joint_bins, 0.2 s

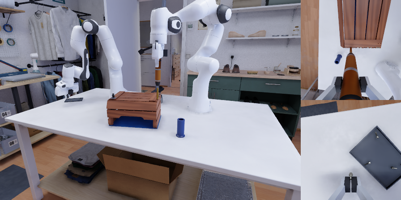R joints -49 17 -13 149 -75 6 -69, 297 -706 57, -4 -28 -96, -99 14 0, 2. L joints 38 -25 -11 139 -4 64 -46, 435 170 367, 2 -3 -100, -97 -23 -1, 31. Camera 1372 523 468, -88 -38 -29, -39 92 -1

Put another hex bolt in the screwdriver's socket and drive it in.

150 123 136 125 145 162 178 11 128 128 128 128 128 127 128 0
